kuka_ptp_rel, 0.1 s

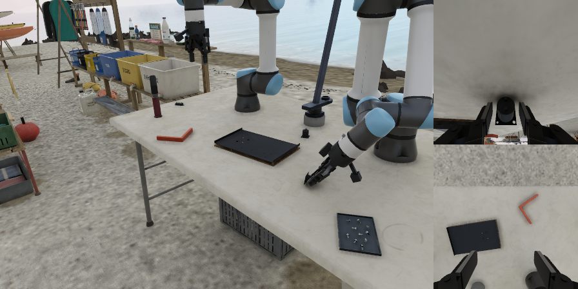R joints 10 0 87 87 90 10, 523 -203 370, 1 0 -100, 0 -100 0, 85. L joints -32 7 146 144 54 -104, 460 349 30, 21 -56 -80, 93 36 0, 43. Camera 1263 898 590, -54 -73 -41, -79 61 -6

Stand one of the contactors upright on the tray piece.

; hold
